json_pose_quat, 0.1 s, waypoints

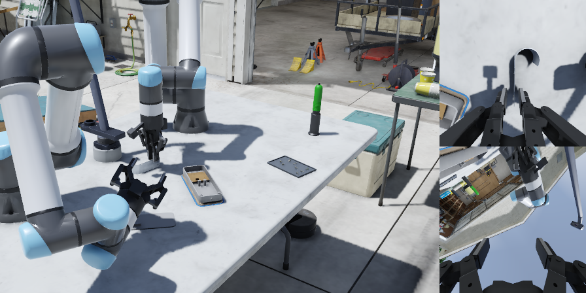R 432 -256 172, -25 91 34, -79 -39 46, 77. L 199 25 58, 0 1 -100, -99 16 0, 20. Camera 1243 -1134 758, -51 76 -40, 83 56 2
{"right": {"position": [0.432, -0.256, 0.172], "rotation": [0.314, -0.353, 0.452, 0.756], "gripper": 0.077}, "left": {"position": [0.199, 0.025, 0.058], "rotation": [0.004, -0.648, 0.762, 0.002], "gripper": 0.020}}

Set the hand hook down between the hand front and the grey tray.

{"right": {"position": [0.431, -0.255, 0.173]}, "left": {"position": [0.198, 0.025, 0.049], "rotation": [0.002, -0.648, 0.762, 0.001]}}
